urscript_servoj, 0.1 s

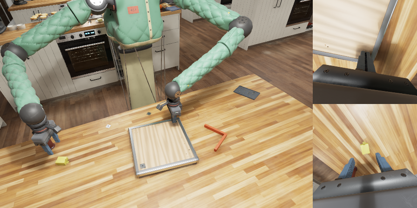R joints 24 71 -36 95 -109 81 130, 669 -646 132, 0 0 -100, 92 -40 0, 62. L joints 76 23 -109 98 72 -68 -16, 678 -29 56, 0 0 -100, -99 13 0, 3. Torso joints 815. Base. Camera 1390 -357 821, -74 24 -63, 36 93 -7
servoj([0.4136, 1.2351, -0.6216, 1.6623, -1.9017, 1.4130, 2.2651]) # right
rq_move(110) # right
servoj([1.3202, 0.4051, -1.9032, 1.7170, 1.2516, -1.1833, -0.2857]) # left
rq_move(248) # left
set_torso([0.815])
set_base([0.000, 0.000, 0.0000])

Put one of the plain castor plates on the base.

servoj([0.4132, 1.2355, -0.6214, 1.6616, -1.9010, 1.4123, 2.2642]) # right
servoj([1.3188, 0.4001, -1.9150, 1.7071, 1.2494, -1.1721, -0.2818]) # left
rq_move(255) # left
set_base([0.000, 0.000, 0.0001])
